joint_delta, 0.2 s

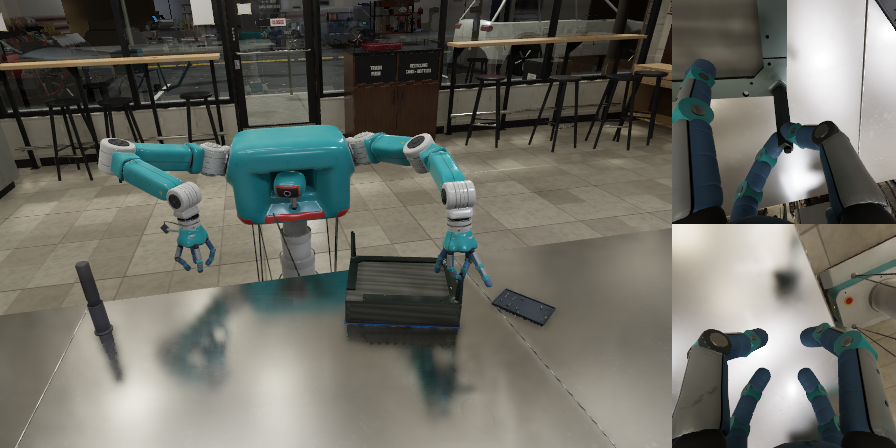R joints 98 77 -94 115 102 -75 -55, 430 -301 129, 0 0 -100, -34 94 0, 41, tips 0 -27 123, 28 0 123, 0 27 123, -27 0 123. L joints 100 48 -107 38 -62 72 126, 675 396 162, 21 4 -98, -49 87 -7, 0, tips 0 5 121, 76 0 122, 0 -6 120, -83 0 119. Torso joints 349. Base. Camera 1565 -39 793, -89 12 -45, 14 99 -3

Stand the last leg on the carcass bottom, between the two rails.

R500500500500500500500499t500501499i499500500m500500500r500500500 L500500500500500500500501t500503500i500500500m500497500r499500500 B500500500
